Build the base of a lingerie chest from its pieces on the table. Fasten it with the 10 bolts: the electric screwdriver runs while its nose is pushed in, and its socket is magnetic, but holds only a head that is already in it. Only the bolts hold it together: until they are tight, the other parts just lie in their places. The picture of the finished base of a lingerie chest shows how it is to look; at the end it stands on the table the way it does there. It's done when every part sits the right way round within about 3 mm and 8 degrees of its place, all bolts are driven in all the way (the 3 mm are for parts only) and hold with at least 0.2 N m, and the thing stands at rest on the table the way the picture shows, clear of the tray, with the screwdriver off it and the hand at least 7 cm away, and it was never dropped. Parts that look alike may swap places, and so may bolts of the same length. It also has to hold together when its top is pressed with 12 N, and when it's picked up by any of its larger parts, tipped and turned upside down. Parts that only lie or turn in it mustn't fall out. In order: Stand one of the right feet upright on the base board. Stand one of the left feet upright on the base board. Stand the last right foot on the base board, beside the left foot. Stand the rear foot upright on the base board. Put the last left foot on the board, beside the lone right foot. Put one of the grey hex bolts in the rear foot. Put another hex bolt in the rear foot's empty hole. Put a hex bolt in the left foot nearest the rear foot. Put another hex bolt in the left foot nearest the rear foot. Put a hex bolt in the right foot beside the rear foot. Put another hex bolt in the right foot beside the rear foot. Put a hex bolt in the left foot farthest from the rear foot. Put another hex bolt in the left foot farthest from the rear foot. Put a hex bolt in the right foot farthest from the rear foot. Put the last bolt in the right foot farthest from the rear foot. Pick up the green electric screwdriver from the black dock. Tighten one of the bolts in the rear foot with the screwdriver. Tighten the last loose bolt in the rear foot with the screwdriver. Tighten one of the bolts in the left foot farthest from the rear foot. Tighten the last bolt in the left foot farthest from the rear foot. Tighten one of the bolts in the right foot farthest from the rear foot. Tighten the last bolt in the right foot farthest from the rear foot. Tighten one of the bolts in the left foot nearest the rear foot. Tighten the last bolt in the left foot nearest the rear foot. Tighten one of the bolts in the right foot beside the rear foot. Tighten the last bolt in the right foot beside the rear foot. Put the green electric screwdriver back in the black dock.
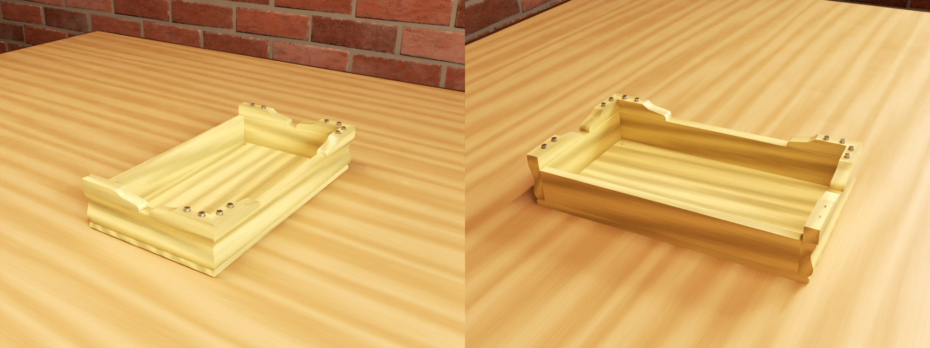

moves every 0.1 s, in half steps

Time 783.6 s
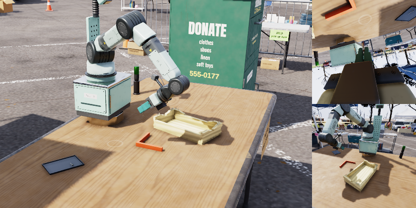C519 R485645640428561533454494411006e475553650

R553494518506440513500
R555494516504440516500
R557494516504440516500e559520544
R560494519502440516500
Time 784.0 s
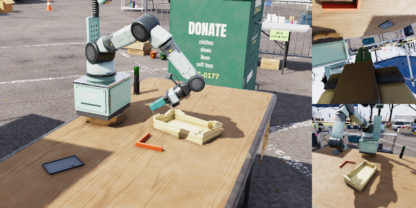C519 R495643643415553504492495400006e490557659

R564494521498440514500
R570498524496440515500
R575502525496440515500e558514576
R583502530494438515500
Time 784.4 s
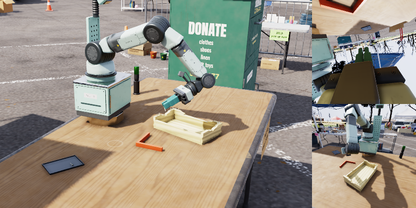C519 R512643648418542460543497410006e503560673

R588500531492440513500
R592502534492440511500e543516584
R595502536492440511500e539512595
R599504541489442510500
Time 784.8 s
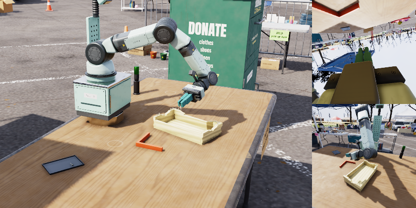C519 R532643655441531426578498437006e513564692

R600506545489446508500
R600510545489450506500
R600514547490452503500
R598516546490456503500
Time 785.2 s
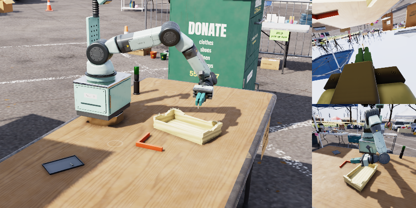C519 R554645665472522407596499471006e518571707

R598522544490460502500
R596530546490462502500
R594534546492462501500
R590542547492464501500
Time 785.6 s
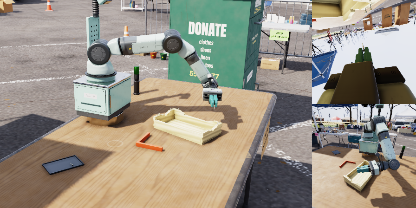C519 R575651676500515401600500500006e521583719

R581548542492468499500e505576532
R564554533494474499500
R539556518498484498500
R520542509500492498500
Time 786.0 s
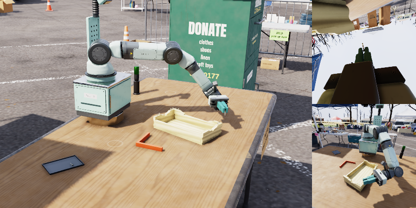C519 R589662683518510402598500518006e522599725

hold
R500504498
hold
hold
hold
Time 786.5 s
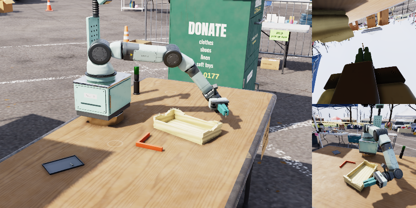C519 R590664683519510402598500519006e522601726

hold
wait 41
R494502499
R490502498
R489502496
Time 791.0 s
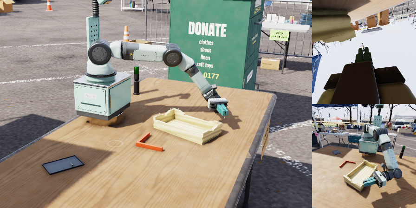C519 R588664683519510402598500519006e522600725

R489500496
R487500496
R489500496
R489502496
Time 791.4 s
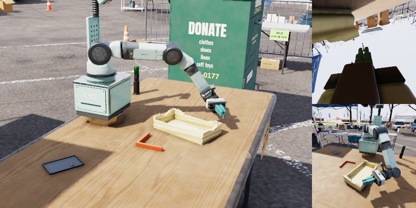C519 R586664682519510402598500519006e522598725

R487504496
R487504496
R489504496
R491504497
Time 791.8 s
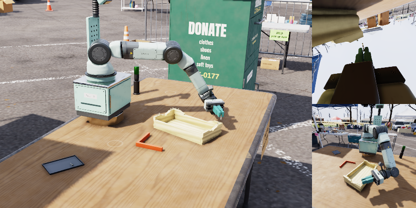C519 R583665681519510402598500519006e522597724

R491504497
R490504498
R490504498
R491506497
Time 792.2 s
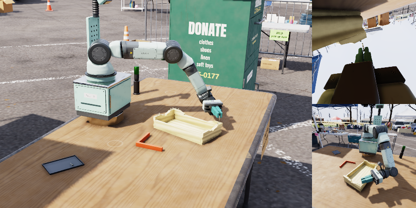C519 R581666680519510402598500519006e522596724

R493508497
R496508499
R498506502
R498504502
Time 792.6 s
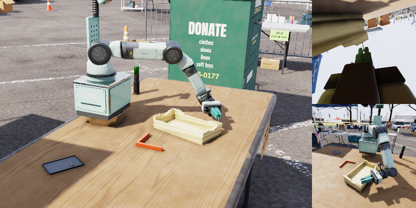C519 R581668680519510402598500519006e522597724

R498504502
hold
R500502498
hold
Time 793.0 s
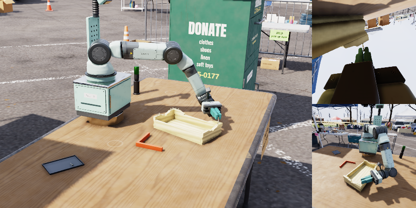C519 R580668680519510402598500519006e522597724

R502502500
hold
hold
R498500502
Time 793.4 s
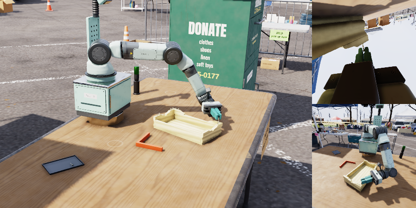C519 R581669680519510402598500519006e522598724

hold
hold
R500502498
hold
hold
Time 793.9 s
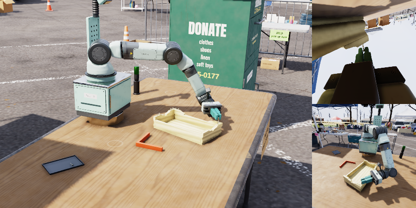C519 R580669680519510402598500519006e522598724

R500502502
hold
R498504500
R498506500
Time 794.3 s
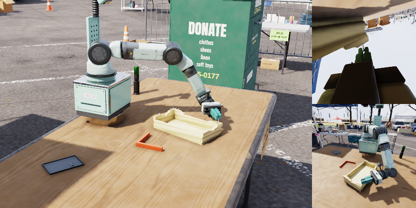C519 R580669680519510402598500519006e522598724

R500510500
R500510500
R500510500
R500508500
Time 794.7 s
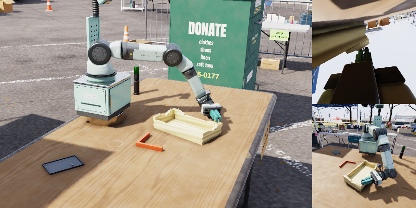C519 R580672680519510402598500519006e522600724

hold
hold
hold
hold
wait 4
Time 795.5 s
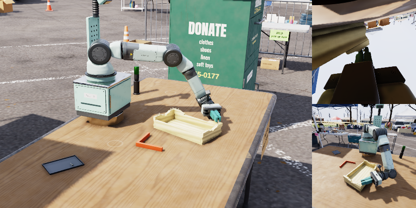C519 R580672680519510402598500519006e522600724

hold
hold
hold
hold
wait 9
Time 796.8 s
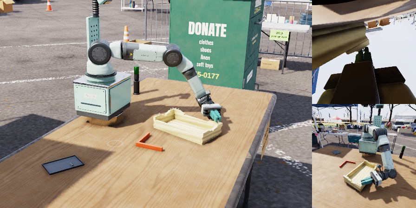C519 R580672680519510402598500519006e522600724

hold
R500500500500500500514
R500500500500500500504
hold
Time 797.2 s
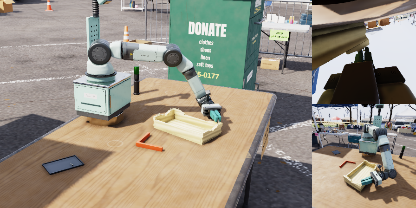C519 R580672680519510402598500519015e522600724

hold
hold
hold
R500498502
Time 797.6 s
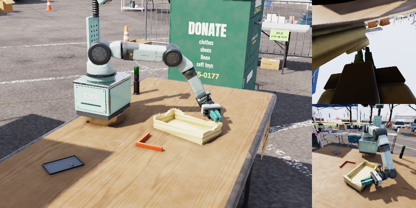C519 R580672680519510402598500519010e522600724

R499494506
R498490510
R498482512
R493476507500502500500
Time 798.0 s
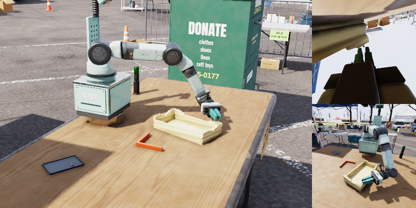C519 R580669682519510402598500519010e522598725

R471478492502510502500e502468484
R447484474504520501500
R422490455508530501500
R407496445510536500518
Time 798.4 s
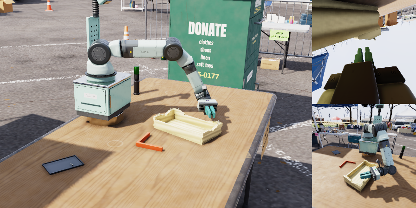C519 R569666678506514401600500506010e522591720

R397500445510540500500
R395504449510544498500e495476438
R399504449510546498500
R399504447512548498500
